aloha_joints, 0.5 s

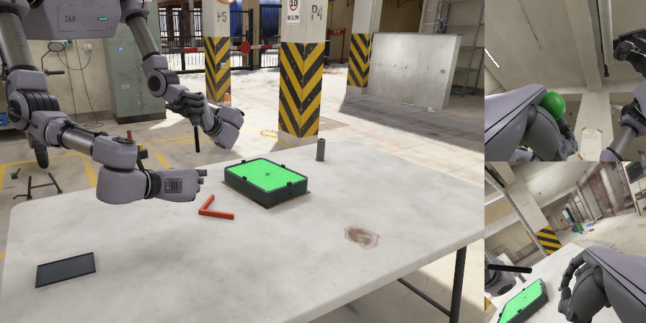R joints 22 13 63 86 -73 -17, 536 -146 276, -26 88 -40, 95 31 6, 0, tips 15 40 108, 21 50 109, 5 44 66, -12 42 58, -28 39 53. L joints 23 -7 54 125 -109 -43, 398 -33 442, -69 -68 24, -53 26 -81, 0, tips 15 -22 123, 19 -28 114, 5 -43 76, -11 -39 74, -26 -36 72. Torso joints 685. Base. Camera 1014 -829 641, -41 83 -37, 90 44 -1
[0.407, -0.122, 0.944, 2.173, -1.897, -0.743, 0.00, 0.015, -0.022, 0.123, 0.019, -0.028, 0.114, 0.005, -0.043, 0.076, -0.011, -0.039, 0.074, -0.026, -0.036, 0.072, 0.381, 0.228, 1.102, 1.504, -1.278, -0.296, 0.00, 0.015, 0.040, 0.108, 0.021, 0.050, 0.109, 0.005, 0.044, 0.066, -0.012, 0.042, 0.058, -0.028, 0.039, 0.053, 0.685, 0.000, 0.000, 0.000]

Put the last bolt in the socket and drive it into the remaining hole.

[0.426, -0.125, 0.915, 2.164, -1.906, -0.765, 0.00, 0.020, -0.040, 0.120, 0.018, -0.013, 0.101, 0.005, -0.042, 0.073, -0.011, -0.041, 0.066, -0.027, -0.037, 0.059, 0.437, 0.209, 1.038, 1.530, -1.260, -0.256, 0.00, 0.016, 0.043, 0.106, 0.021, 0.046, 0.107, 0.005, 0.044, 0.066, -0.012, 0.042, 0.058, -0.027, 0.039, 0.053, 0.685, 0.000, 0.000, 0.000]
